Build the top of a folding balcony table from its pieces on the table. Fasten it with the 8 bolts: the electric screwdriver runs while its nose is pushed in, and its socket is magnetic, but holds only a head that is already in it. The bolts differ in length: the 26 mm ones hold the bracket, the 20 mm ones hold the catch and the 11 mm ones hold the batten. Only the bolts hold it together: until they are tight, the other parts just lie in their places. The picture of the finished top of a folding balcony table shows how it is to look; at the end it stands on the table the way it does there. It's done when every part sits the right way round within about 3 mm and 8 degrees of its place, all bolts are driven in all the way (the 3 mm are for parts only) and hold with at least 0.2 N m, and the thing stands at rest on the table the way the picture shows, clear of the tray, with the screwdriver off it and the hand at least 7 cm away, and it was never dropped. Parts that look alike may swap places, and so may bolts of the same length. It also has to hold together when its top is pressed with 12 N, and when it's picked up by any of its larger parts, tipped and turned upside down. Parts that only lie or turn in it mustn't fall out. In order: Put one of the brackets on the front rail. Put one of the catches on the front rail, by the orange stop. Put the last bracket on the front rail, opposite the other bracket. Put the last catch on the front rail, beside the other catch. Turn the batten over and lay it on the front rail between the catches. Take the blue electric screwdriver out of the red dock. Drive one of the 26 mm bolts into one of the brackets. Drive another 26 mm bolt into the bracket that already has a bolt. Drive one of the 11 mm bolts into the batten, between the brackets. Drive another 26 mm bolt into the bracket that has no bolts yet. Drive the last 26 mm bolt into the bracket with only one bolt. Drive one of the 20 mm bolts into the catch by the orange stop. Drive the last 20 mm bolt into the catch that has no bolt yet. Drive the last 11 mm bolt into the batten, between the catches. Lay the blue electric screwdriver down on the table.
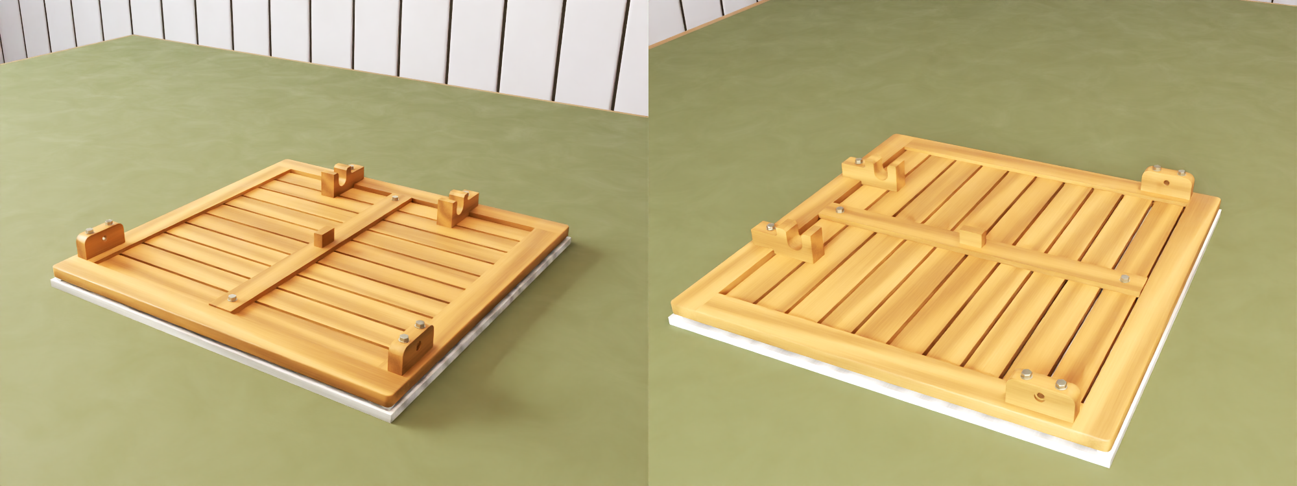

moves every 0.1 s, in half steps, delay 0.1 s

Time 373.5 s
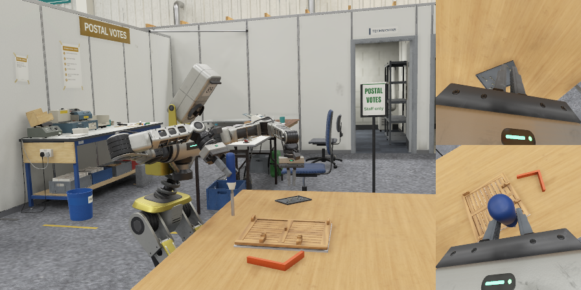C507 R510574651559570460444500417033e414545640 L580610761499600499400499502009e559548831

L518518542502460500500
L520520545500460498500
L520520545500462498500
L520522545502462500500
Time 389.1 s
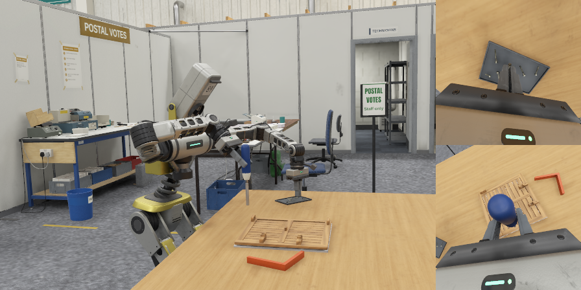C507 R527568668562570465451500413033e437535642 L589627780500600495423497436002e554555843

R567484582498488500500 L481488451470518498500e491502513
R567488582498488498500 L480486447468520498500
R570492581500488498500 L481486443468520498500
R570498579500490500500 L481490443468520498500
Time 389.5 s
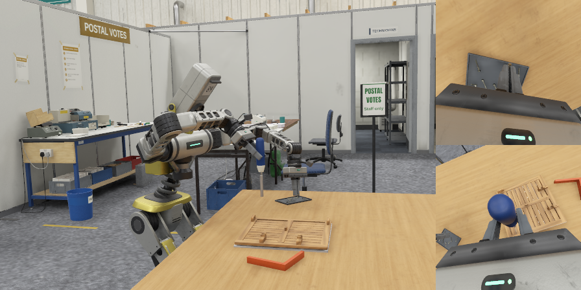C507 R542565686565570470459499409033e457528650 L585624770499597475415486449002e552555846

R568498579500490500500 L481488443468520498500
R554504566500490498500 L478488447468520498500
R538508546500492498500 L476490446468520498500
R520510524 L476488446468520498500
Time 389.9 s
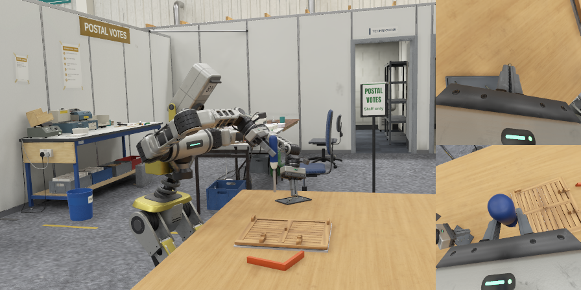C507 R556565702567570475465500406033e473527661 L581622758495589454409477466002e552557846

R509508508 L476488444468520498500
R502504500 L476488446467520500500
L475490448468520498500
L477488449466520497500
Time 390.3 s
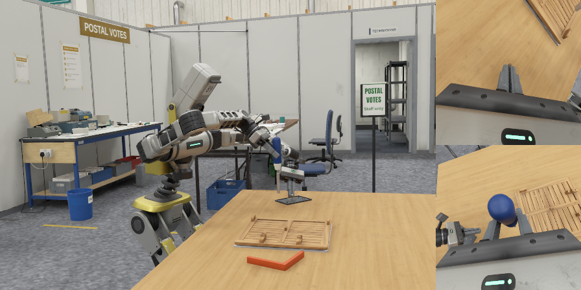C507 R559567705568570476467500406033e476528663 L575619745486573434405472489002e553561845

L476488444468520498500
L476490444468520498500
L473490448468520498500e511528476
L473490450468520498500
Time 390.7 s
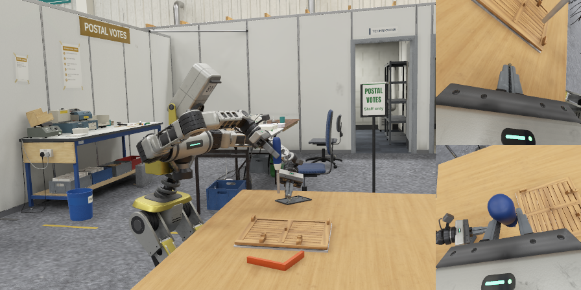C507 R559567705568570476467500406033e476528663 L570617733476556421404474510002e555567840

L473490448468520498500
L475492448468520498500
L477494451468520498500
L477494451468520498500
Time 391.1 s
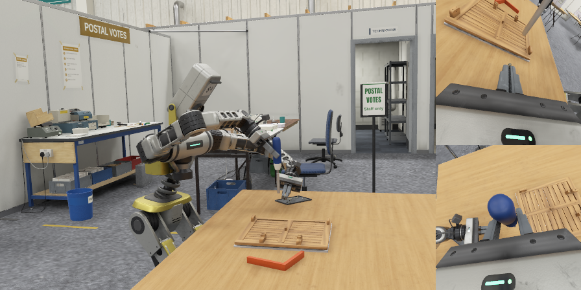C507 R559567705568570476467500406033e476528663 L564615723464537414407479530002e557576832

L477494453468520498500
L475492452468520498500
L474494454468518498500
L477494459470516498500e500538447
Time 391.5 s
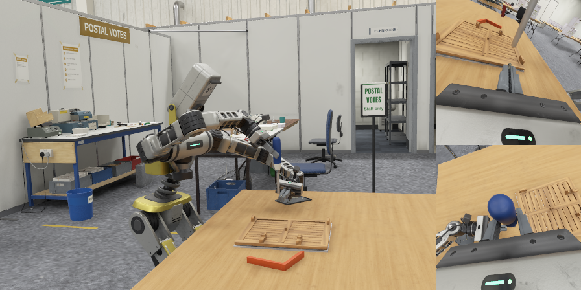C507 R559567705568570476467500406033e476528663 L560614714453520414412488545002e557585825

L484496466476514497500
L490498476484510497500
L495498485490506498500
hold
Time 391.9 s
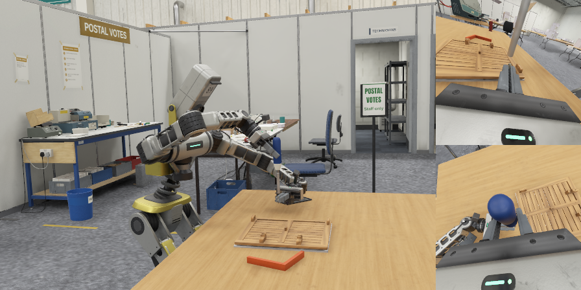C507 R559567705568570476467500406033e476529663 L556613706444505417417499556002e557591815

hold
L500500500500500500500
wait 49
R498500500
R498502500
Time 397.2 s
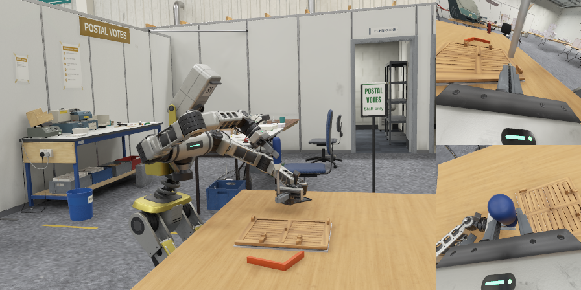C507 R559567705568570476467500406033e476529663 L556613705443503418418500557002e556592813

R498504502
R496506501
R496508501
R498508502
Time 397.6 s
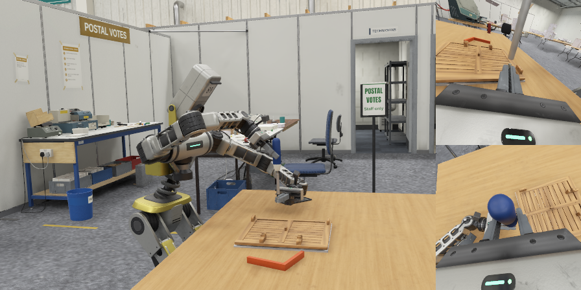C507 R558568705568570476467500406033e476529663 L556613705443503418418500557002e556592813

R498508502
R498508500
R498508498
R500508500
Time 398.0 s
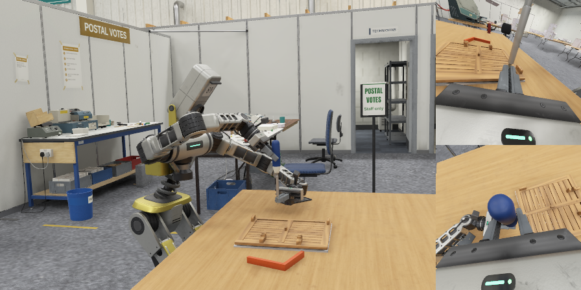C507 R558571705568570476467500406033e476530662 L556613705443503418418500557002e556592813

R500506502
R498508502
R498508500
R500510500
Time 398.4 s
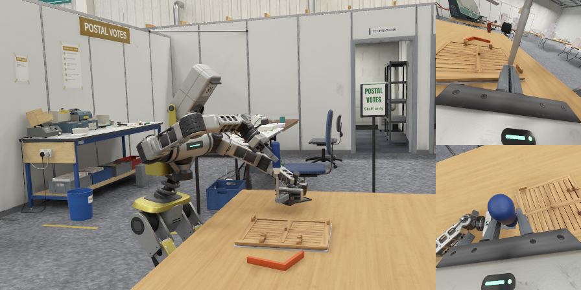C507 R558572705568569476467500406033e476531662 L556614705444504418417500557002e556592813

R500510502
R498510502
hold
R498508500
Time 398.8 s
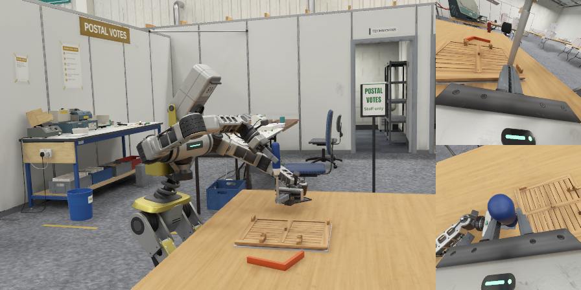C507 R558572706568569476467500406033e476531662 L556614705444504418417500557002e556592813

hold
R500504500
R502500500
R502498500
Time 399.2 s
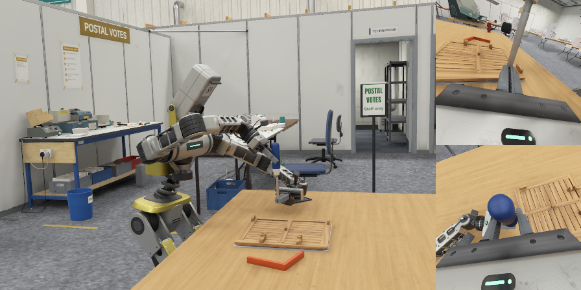C507 R558573705568569476467500406033e476531662 L556613705443504418418500557002e556592813

hold
R500500500
hold
hold
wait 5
